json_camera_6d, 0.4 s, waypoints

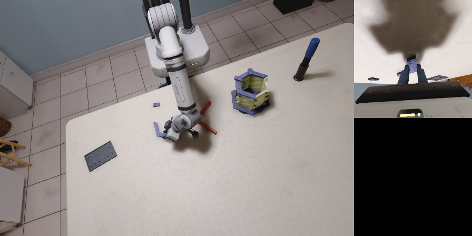R -57 79 1046, -49 35 80, -25 82 -51, 19. Base. Camera 937, -17 -50 -85
{"arm": {"position": [-0.057, 0.079, 1.046], "rotation": [0.833, 0.453, 0.317, -0.252, 0.822, -0.511], "gripper": 0.019}, "base": [0.000, 0.000, 0.000]}

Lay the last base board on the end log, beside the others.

{"arm": {"position": [-0.058, 0.069, 1.030], "rotation": [0.874, 0.403, 0.272, -0.246, 0.849, -0.467], "gripper": 0.011}, "base": [0.000, 0.000, 0.000]}
